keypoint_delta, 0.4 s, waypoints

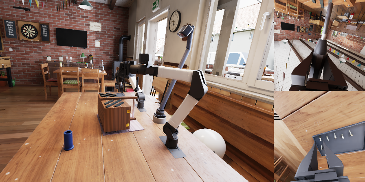R -146 455 1723, -2 99 12, 7 12 -99, 22. L -97 135 930, -85 6 52, -52 1 -85, 34. Camera 483, 2 24 97, 100 -7 0

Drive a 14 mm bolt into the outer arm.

L501502500506503510494504490
